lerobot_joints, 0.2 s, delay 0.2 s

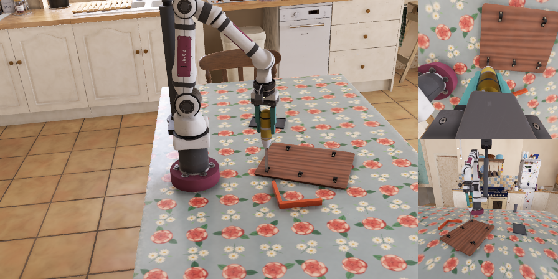R joints 5 -2 136 -7 51 -88, 248 -5 173, 4 7 -100, 90 -43 1, 36. Camera 45 -1306 819, 1 89 -46, 100 -4 -7
{"j1.pos": 5.3, "j2.pos": -1.8, "j3.pos": 136.5, "j4.pos": -7.5, "j5.pos": 51.4, "j6.pos": -87.7, "grip.pos": 45}

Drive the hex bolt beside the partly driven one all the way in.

{"j1.pos": 6.3, "j2.pos": -2.3, "j3.pos": 136.8, "j4.pos": -7.0, "j5.pos": 51.6, "j6.pos": -89.1, "grip.pos": 33}
